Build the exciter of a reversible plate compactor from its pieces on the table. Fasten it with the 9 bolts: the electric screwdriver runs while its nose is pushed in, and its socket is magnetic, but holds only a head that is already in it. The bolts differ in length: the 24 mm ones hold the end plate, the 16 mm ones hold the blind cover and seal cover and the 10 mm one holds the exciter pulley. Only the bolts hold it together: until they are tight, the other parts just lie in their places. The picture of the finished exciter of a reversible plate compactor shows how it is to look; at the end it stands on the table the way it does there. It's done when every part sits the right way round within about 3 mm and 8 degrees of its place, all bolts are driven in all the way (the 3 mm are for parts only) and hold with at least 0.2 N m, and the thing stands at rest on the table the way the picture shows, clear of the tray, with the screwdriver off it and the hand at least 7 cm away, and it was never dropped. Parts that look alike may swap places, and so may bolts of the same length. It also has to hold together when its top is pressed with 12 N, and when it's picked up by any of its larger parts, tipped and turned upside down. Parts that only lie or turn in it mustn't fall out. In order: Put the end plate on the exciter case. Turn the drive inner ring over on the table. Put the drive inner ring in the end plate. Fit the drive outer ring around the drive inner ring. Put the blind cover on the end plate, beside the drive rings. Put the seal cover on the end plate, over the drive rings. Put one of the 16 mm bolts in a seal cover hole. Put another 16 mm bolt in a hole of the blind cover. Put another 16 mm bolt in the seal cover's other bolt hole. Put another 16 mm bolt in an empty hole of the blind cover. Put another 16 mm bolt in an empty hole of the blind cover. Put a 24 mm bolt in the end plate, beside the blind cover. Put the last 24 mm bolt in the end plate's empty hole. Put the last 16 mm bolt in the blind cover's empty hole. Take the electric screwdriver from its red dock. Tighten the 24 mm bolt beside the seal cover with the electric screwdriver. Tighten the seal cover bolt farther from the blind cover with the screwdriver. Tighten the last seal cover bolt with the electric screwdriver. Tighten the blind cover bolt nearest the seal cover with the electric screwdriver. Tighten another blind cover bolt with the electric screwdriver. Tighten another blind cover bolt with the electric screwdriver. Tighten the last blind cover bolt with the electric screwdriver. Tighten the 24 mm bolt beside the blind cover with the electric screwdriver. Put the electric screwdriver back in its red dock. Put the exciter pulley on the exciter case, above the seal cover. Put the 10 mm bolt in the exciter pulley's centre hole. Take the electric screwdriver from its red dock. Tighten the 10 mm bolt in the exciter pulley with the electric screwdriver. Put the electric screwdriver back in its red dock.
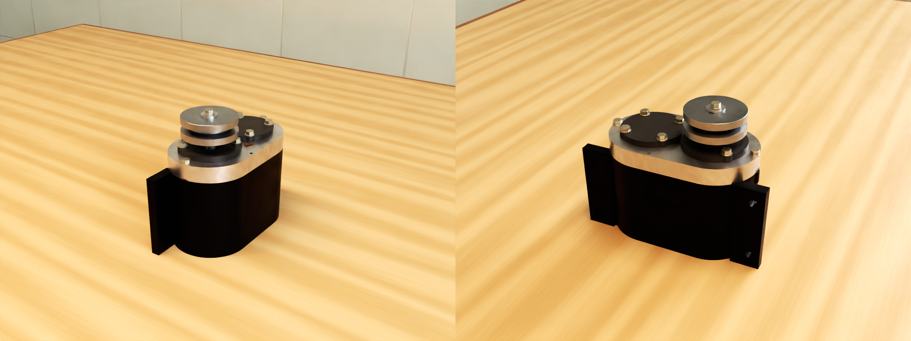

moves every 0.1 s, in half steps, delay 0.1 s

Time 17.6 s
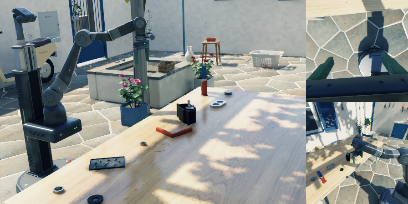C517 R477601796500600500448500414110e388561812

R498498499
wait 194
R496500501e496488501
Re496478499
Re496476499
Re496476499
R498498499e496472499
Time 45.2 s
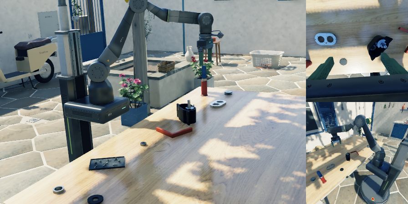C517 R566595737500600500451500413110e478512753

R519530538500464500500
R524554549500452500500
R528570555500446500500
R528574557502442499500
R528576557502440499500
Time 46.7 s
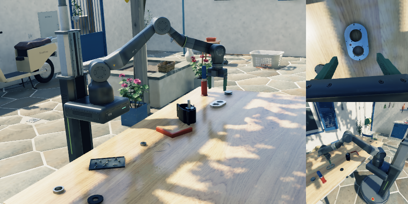C517 R589648779499600499581500441090e508548776

R500536500
R498522499
R498508499500500500500
hold
hold
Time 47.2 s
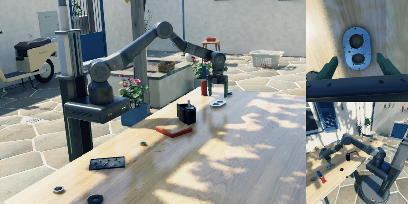C517 R590656779500600500582500443090e509551776

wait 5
R498512499
R498530501
R500546500
R502552499
R499544498
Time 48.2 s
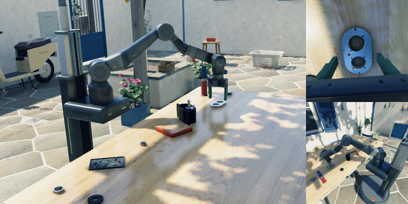C517 R590662779499600500582500443090e511554776

R499530498
R498514499
hold
hold
hold
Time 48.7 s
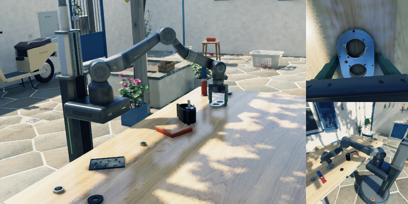C517 R590669779500600500582500443090e513559777

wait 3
R498498499500500500460
R498498499500500500460
R498498501500500500460
R498498501500500500460
R498498501500500500490
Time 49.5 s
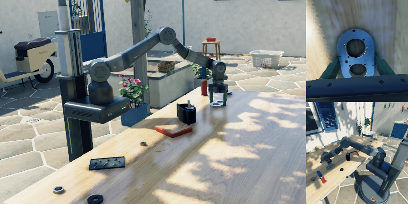C517 R590669779499600500582501443075e513559777

R498498501499500498490
R498498501499500498490
hold
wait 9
R498490499
R498474499500502500500
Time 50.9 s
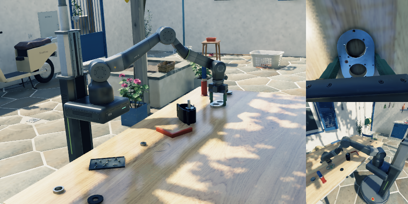C517 R590669779500600500582500443075e513559777

R494456493500506500500
R488444485500514500500
R474442472500528500500
R461444457500546500500
R450450445500558500500
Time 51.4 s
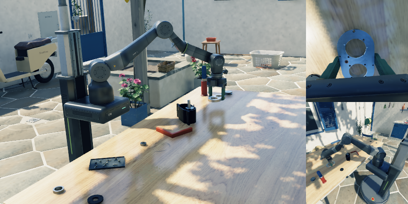C517 R585656773500600500568500426075e507546773

R442454439500564500500
R439456438500566500500
R439456436500568500500
R441458435500568500500
R441460437500566500500
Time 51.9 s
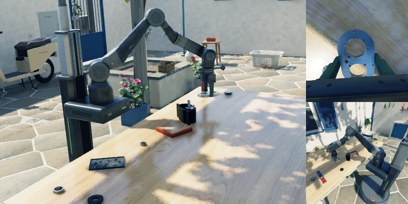C517 R570645757500600500511500401075e496529763

R439460438499566502500
R440460440499568502500
R442464439500568500500
R444468439500568500500
R443468437500568500500
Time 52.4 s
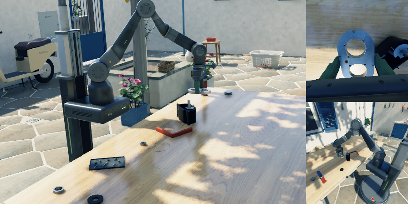C517 R556637742500600500455500410075e487519756

R441468435498566501500
R441470437498564501500
R447470442500562500500
R455478450500554500500
R462490461500544500500
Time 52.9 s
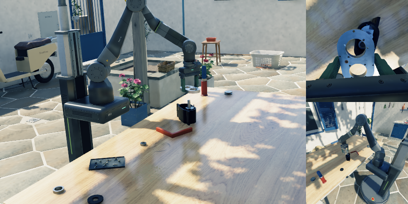C517 R540629724500600500410500456075e474509747

R474508474500528500500
R486530485500514500500
R494538493
R497532497498502501500
R498518499
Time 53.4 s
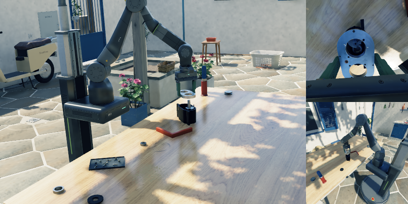C517 R537636720499600500405499469075e476511745

hold
hold
hold
R498498501
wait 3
R500506500501498498500
R500518500
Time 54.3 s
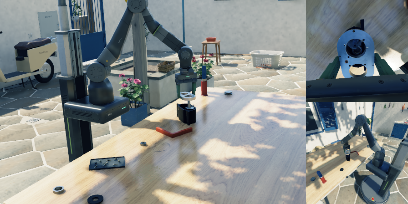C517 R537637720499600499405499469075e477512745

R499530498
R498534499
R498530499
R498520499
R498510501
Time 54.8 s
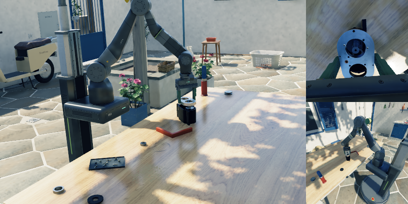C517 R537645720500600500405500469075e482515744

hold
hold
R498496499
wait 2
R498498501
R498500501
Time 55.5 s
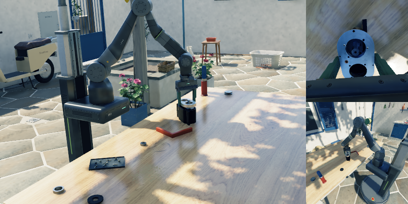C517 R537646720500600500405500469075e483516744

R496504501
R496506499
R498504499
hold
hold
